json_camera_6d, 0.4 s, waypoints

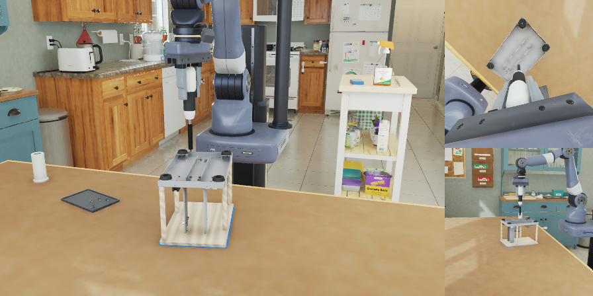R -80 -131 985, 0 96 29, -61 23 -76, 35. Base. Camera 484, 0 -96 -28
{"arm": {"position": [-0.080, -0.131, 0.985], "rotation": [0.792, 0.179, -0.584, -0.610, 0.226, -0.759], "gripper": 0.035}, "base": [0.000, 0.000, 0.000]}

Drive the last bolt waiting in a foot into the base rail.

{"arm": {"position": [-0.060, -0.128, 1.032], "rotation": [0.749, 0.197, -0.633, -0.663, 0.213, -0.718], "gripper": 0.001}, "base": [0.000, 0.000, 0.000]}
